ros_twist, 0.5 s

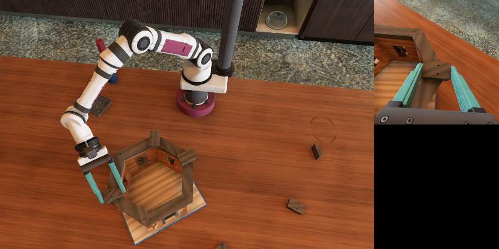R 502 -201 175, 62 45 -65, 59 -81 -1, 55. Camera 707 46 936, -53 -6 -85, -12 99 0

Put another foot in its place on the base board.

twist: {linear: {x: 0.000, y: 0.000, z: 0.000}, angular: {x: 0.00, y: 0.00, z: 0.00}}
gripper: {position: 0.074}
